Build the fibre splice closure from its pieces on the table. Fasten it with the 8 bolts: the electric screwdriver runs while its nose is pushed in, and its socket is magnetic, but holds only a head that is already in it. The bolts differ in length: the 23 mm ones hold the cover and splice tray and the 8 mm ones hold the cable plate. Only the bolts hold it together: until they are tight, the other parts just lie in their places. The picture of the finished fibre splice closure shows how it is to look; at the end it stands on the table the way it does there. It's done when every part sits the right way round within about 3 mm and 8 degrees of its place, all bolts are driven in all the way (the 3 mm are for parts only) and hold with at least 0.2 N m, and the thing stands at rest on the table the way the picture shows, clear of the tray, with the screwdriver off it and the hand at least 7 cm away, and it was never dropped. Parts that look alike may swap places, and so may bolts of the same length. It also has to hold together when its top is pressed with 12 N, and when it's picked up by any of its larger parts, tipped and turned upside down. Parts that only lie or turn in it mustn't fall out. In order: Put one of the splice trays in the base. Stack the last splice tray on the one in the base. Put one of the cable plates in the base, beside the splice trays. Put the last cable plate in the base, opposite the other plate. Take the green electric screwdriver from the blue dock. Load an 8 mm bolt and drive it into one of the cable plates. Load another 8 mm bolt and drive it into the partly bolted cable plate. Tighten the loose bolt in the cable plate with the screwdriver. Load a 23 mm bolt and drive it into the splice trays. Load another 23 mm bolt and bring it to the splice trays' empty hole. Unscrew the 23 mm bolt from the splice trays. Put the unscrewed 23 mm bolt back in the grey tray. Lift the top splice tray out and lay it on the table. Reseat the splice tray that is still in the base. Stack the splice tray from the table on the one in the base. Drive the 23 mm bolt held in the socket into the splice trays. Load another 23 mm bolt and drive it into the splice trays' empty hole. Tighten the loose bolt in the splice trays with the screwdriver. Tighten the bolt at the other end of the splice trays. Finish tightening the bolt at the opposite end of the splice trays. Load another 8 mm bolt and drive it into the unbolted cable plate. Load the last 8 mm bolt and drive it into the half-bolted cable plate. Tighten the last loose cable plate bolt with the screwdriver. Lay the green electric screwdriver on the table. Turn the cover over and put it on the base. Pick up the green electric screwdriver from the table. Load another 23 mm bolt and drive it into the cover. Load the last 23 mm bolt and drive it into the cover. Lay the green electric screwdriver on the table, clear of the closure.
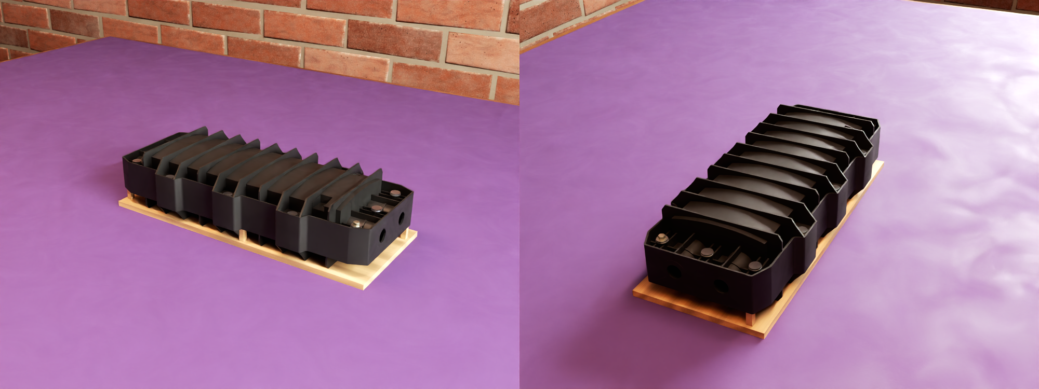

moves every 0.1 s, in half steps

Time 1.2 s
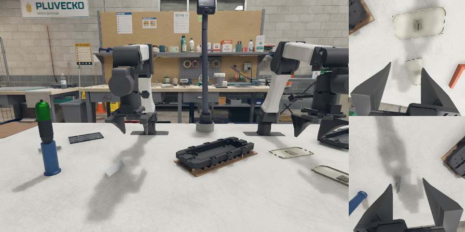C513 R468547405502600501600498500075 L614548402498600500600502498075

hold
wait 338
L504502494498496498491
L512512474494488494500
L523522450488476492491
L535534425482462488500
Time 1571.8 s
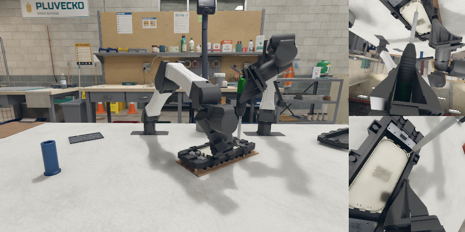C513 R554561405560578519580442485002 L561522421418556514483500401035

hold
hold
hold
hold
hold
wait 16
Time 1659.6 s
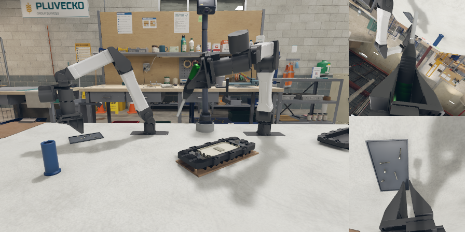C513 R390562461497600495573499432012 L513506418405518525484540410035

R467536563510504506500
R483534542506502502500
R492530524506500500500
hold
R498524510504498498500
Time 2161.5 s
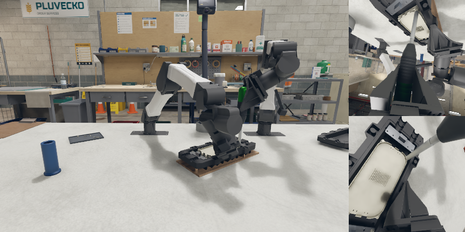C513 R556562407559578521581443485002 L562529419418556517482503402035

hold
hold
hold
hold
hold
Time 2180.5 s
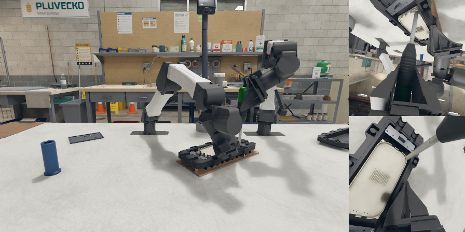C513 R556562407559578521580442485002 L562529419419556517483504402035

hold
hold
hold
hold
hold
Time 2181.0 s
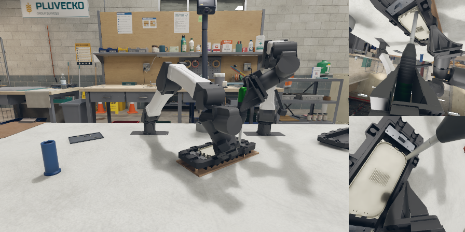C513 R556562407559578521580442485002 L562529419419556517483504402035

hold
hold
hold
hold
hold
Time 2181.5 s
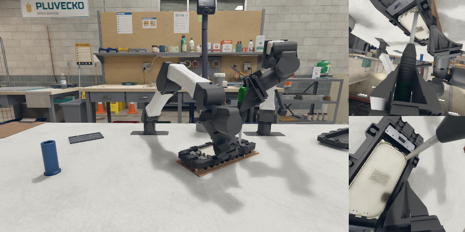C513 R556562407559578521580442485002 L562529419419556517483504402035

hold
hold
hold
L494500498502500504500
L498510498504500500500
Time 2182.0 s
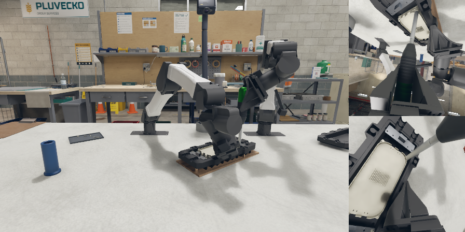C513 R556562407559578521580442485002 L562529419419556517483504402035

L502520498506500496500
L504530498506500492500
L508540498508500488500
L512546498510500486500
L514550498510498484500
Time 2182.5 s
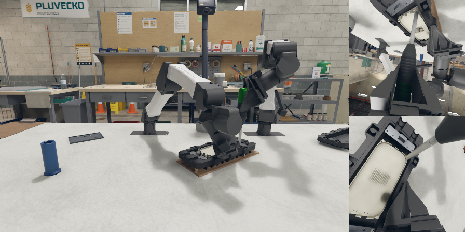C513 R556562407559578521580442485002 L562530419419556517483505402035

L514548498
L514548500
hold
hold
hold
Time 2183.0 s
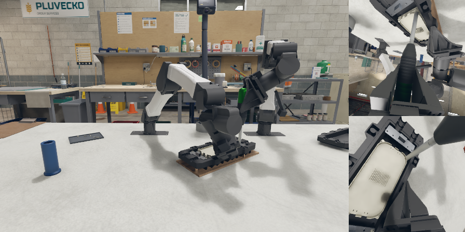C513 R556562407559578521580442485002 L562530419419556517483505402035

hold
L514546500
L514548498
L514550498510500484500
hold
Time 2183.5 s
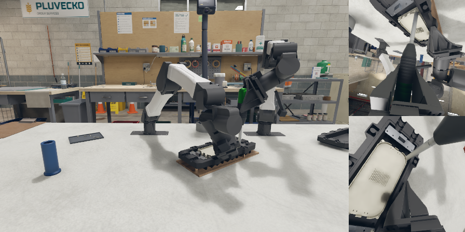C513 R556562407559578521580442485002 L562530419419556517483505402035

hold
hold
hold
hold
hold
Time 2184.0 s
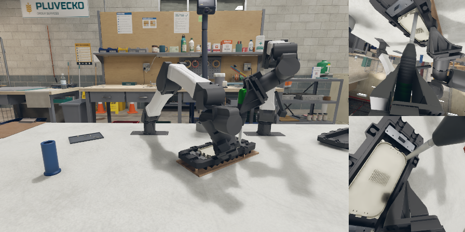C513 R556562407559578521580442485002 L562531419419556517483506402035

hold
L516548500
hold
hold
hold
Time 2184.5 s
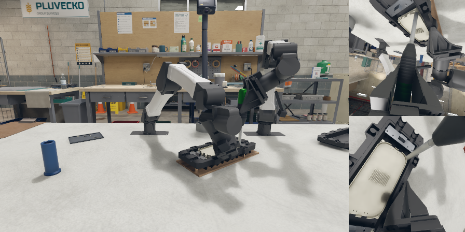C513 R556562407559578521580442485002 L562531419419556517483506402035

hold
hold
hold
hold
hold
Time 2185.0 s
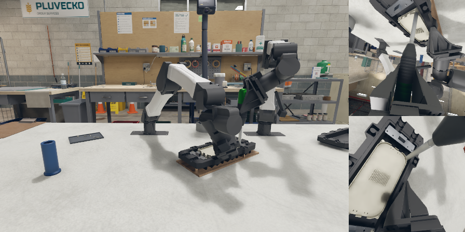C513 R556562407559578521580442485002 L562531419419556517483506402035

hold
hold
hold
hold
hold
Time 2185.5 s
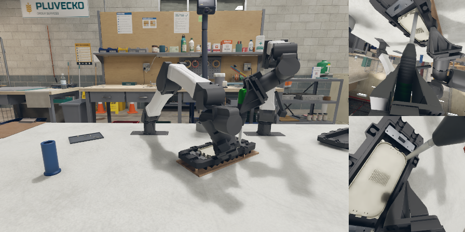C513 R556562407559578521580442485002 L562531419419556517483506402035

hold
hold
hold
hold
hold
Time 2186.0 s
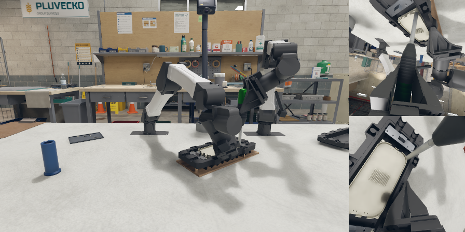C513 R556562407559578521580442485002 L562531419419556517483506402035

hold
hold
hold
hold
hold
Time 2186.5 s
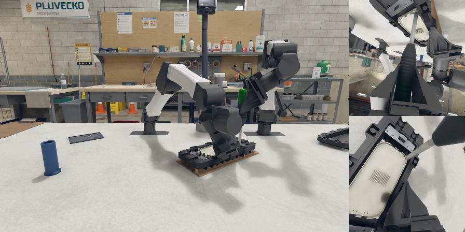C513 R556562407559578521580442485002 L562531419419556517483506402035

hold
hold
hold
hold
hold
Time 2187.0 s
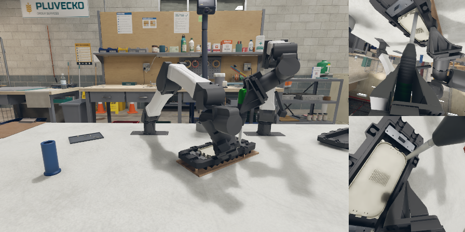C513 R556562407559578521580442485002 L562531419419556517483506402035

hold
hold
hold
hold
hold
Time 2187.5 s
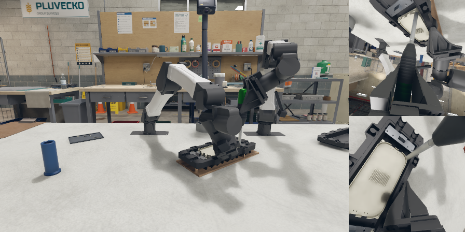C513 R556562407559578521580442485002 L562531419419556517483506402035

hold
hold
L512538500506500488500
L506518498502500494500
L500496498498500498500
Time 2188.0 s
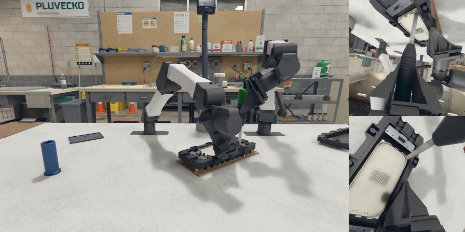C513 R556562407559578521580442485002 L562531419419556517483506402035

L496478500492500504500
L492460502488502510500
L488446504486502516500
L484436504484504520500
L482426506482504522500
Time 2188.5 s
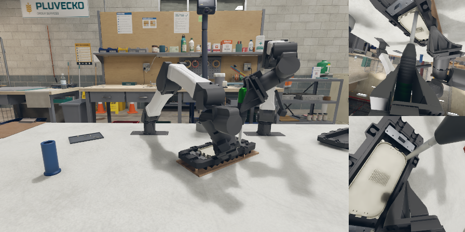C513 R556562407559578521580442485002 L562529419419556517483505402035

L482420506478504524500
L482414508476504526500
L484412508474504524500
L486420508476504522500
L488434506480504518500
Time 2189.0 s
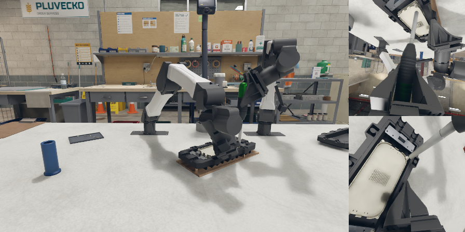C513 R556562407560578521580442485002 L562525420417554514483499401035

L490444504482504514500
L490446506
hold
hold
hold
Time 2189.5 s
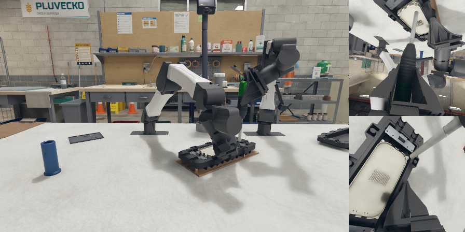C513 R556562407560578521580442485002 L562524421417554513483498402035

hold
L490452504
hold
hold
hold
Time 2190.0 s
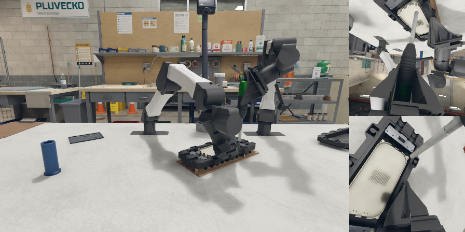C513 R556562407560578521580442485002 L562524421417554513483498402035

hold
hold
hold
hold
hold
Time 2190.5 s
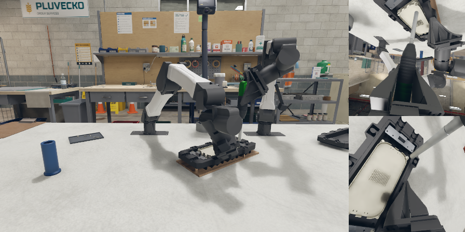C513 R556562407560578521580442485002 L562524421417554513483498402035

hold
hold
hold
hold
hold
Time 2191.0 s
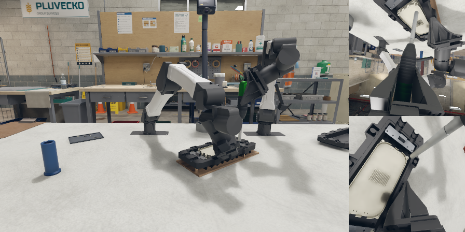C513 R556562407560578521580442485002 L562524421417554513483498402035

hold
hold
hold
hold
hold
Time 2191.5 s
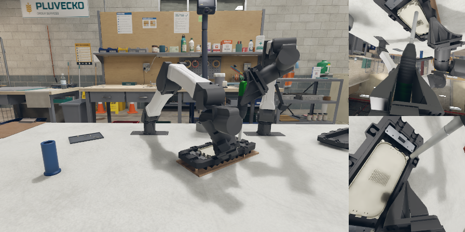C513 R556562407560578521580442485002 L562524421417554513483498402035

hold
hold
hold
hold
hold
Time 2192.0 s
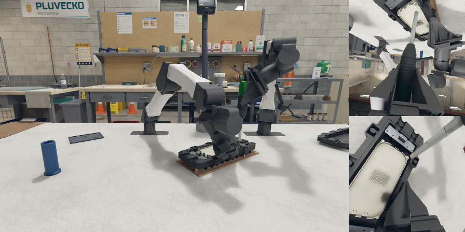C513 R556562407560578521580442485002 L562524421417554513483498402035

hold
hold
hold
hold
hold
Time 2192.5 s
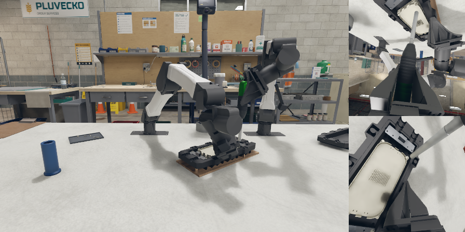C513 R556562407560578521580442485002 L562524421417554513483498402035

hold
hold
hold
hold
hold
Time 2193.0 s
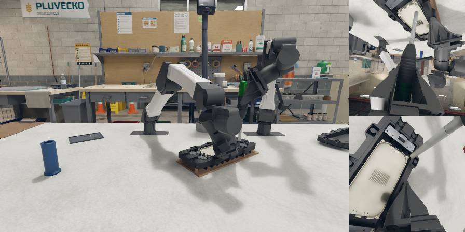C513 R556562407560578521580442485002 L562524421417554513483498402035

hold
hold
hold
hold
hold
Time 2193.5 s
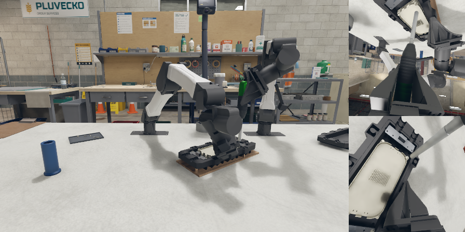C513 R556562407560578521580442485002 L562524421417554513483498402035

hold
hold
hold
hold
hold
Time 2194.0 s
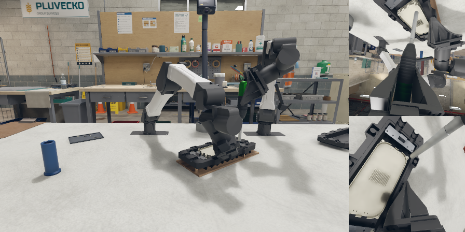C513 R556562407560578521580442485002 L562524421417554513483498402035

hold
hold
hold
hold
hold
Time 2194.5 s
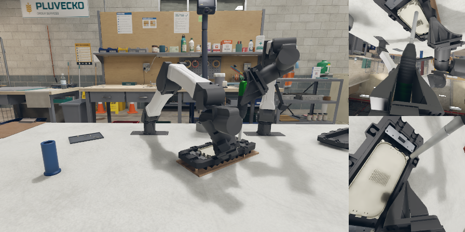C513 R556562407560578521580442485002 L562524421417554513483498402035

hold
hold
hold
hold
hold
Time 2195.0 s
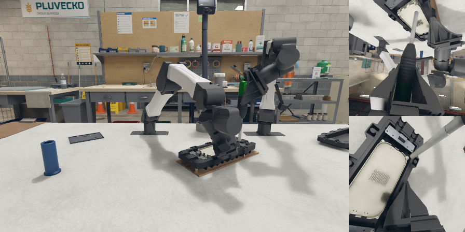C513 R556562407560578521580442485002 L562524421417554513483497402035

hold
hold
hold
hold
hold
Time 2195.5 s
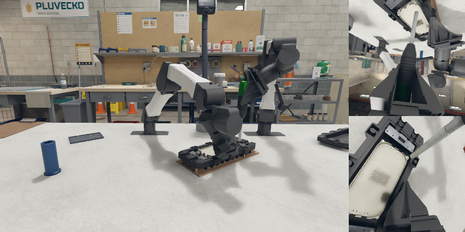C513 R556562407560578521580442485002 L562524421417554513483497402035

hold
hold
hold
hold
hold
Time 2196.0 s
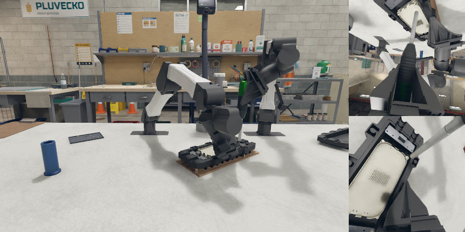C513 R556562407560578521580442485002 L562524421417554513483497402035

hold
hold
hold
hold
hold
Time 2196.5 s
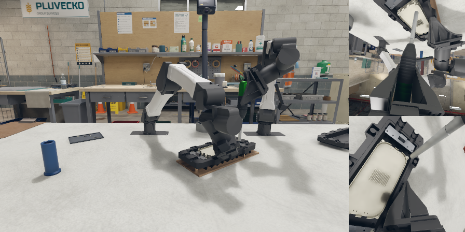C513 R556562407560578521580442485002 L562524421417554513483497402035

hold
hold
hold
hold
hold
